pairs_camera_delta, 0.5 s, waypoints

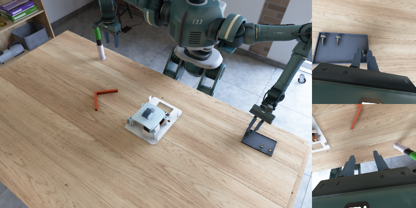R -230 -320 1303, 0 67 75, -82 -43 38, 53. L 468 131 1226, -52 84 15, -71 -52 47, 17. Base. Camera 1027, 0 -66 -75

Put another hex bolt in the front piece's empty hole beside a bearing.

R: position x=+1 y=+0 z=+0 rotation rx=+0.6 ry=-0.1 rz=+0.2 | L: position x=+8 y=+6 z=-5 grip=+1 | base forward=+0 left=+0 turn_left=+0.0
